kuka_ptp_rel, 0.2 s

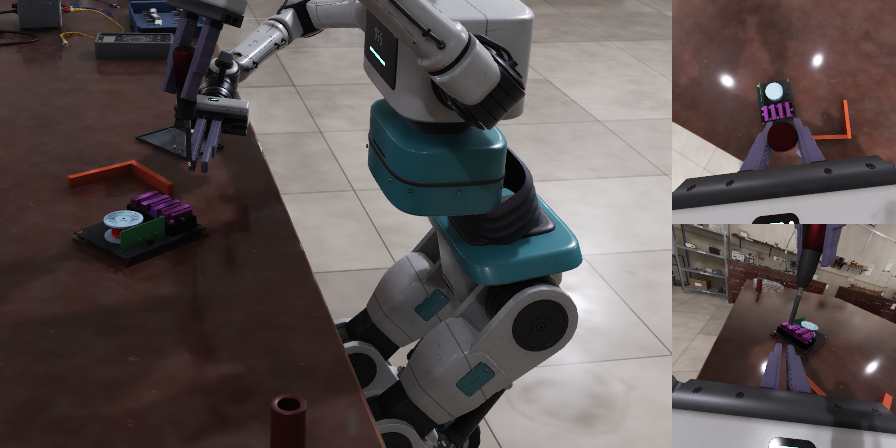R joints 56 67 -78 117 -36 23 -85, 434 -62 64, 26 93 -28, 97 -25 8, 10. L joints 133 2 -108 86 -68 89 -70, 468 8 217, 34 23 -91, 57 -82 0, 37. Torso joints 213. Base. Camera 589 1675 758, -20 -88 -42, -98 21 4

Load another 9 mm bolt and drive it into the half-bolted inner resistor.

R: PTP_REL {A1 10.03, A2 6.30, A3 -4.37, A4 2.14, A5 -11.64, A6 5.47, A7 7.84}
R: GRIP(9.8)
L: PTP_REL {A1 -1.86, A2 6.17, A3 0.53, A4 3.19, A5 -4.20, A6 -4.85, A7 -15.58}
L: GRIP(25.5)
